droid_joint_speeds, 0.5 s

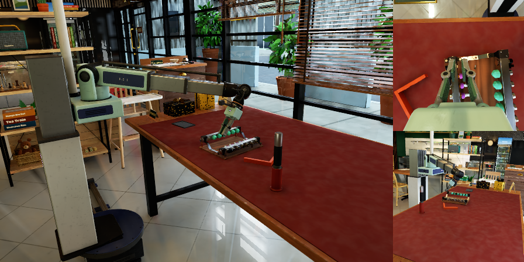R joints 37 82 165 165 -23 -110 -42, 540 -475 121, -59 -2 -81, -4 100 0, 13. Torso joints 685. Base. Camera -264 -1641 593, 46 83 -31, 87 -50 -4

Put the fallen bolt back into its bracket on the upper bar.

[-0.11, -0.16, -0.001, -0.001, 0.03, 0.04, 0.37, 0.86, 0.000, 0.000, 0.000, 0.000]
